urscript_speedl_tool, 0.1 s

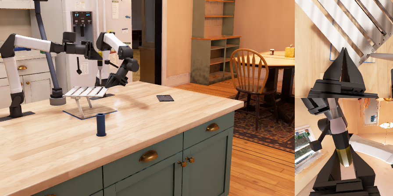R -273 246 1858, 95 10 29, -29 0 96, 27. L -235 399 1807, -48 80 -37, -59 1 80, 3. Camera 548, 0 25 97, 100 0 0

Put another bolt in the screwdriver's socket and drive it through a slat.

speedl(in_tool([0.023, 0.000, 0.011, 0.00, 0.06, 0.00]), a=5) # right
rq_move(196) # right
speedl(in_tool([0.000, 0.000, 0.000, 0.00, 0.00, 0.00]), a=5) # left
rq_move(245) # left
